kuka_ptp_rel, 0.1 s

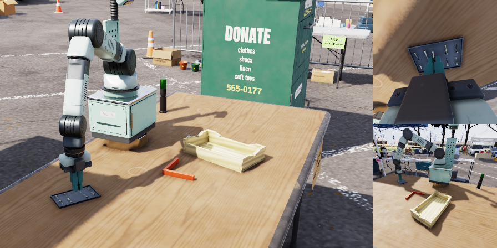R joints 78 58 2 96 -5 27 -40, 115 -521 47, -1 1 -100, -53 -85 0, 6. Camera 987 -1631 770, -37 87 -34, 92 39 2

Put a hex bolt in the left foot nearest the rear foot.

PTP_REL {A1 -1.88, A2 -2.25, A3 -0.25, A4 0.43, A5 -0.54, A6 3.21, A7 0.25}
GRIP(0.2)
